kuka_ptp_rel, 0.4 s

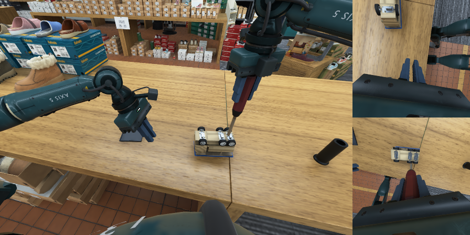R joints 108 24 -90 85 -74 99 34, 481 -83 283, -2 0 -100, 48 -88 -1, 29. L joints 68 59 -68 116 -83 78 -41, 402 168 143, -1 -42 -91, -100 7 -2, 9. Torso joints 336. Base. Head 13 42. Camera 111 18 511, 72 16 -67, 22 -98 0

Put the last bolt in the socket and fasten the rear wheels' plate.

R: PTP_REL {A1 -1.26, A2 1.32, A3 -2.64, A4 -3.02, A5 -1.72, A6 -2.26, A7 11.05}
R: GRIP(0.4)
L: PTP_REL {A1 6.47, A2 4.20, A3 -0.94, A4 0.18, A5 -4.79, A6 15.78, A7 0.81}
L: GRIP(9.7)
